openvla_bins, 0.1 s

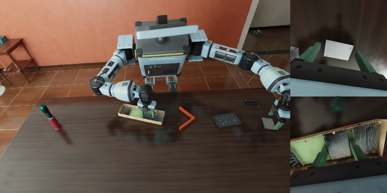R 19 122 1120, 8 72 69, 95 16 -28, 62. L 767 143 989, 8 72 69, -25 69 -68, 98. Base. Camera 887, -8 -72 -69

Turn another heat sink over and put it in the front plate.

128 128 128 128 128 128 144 125 129 129 128 128 128 226 128 128 128
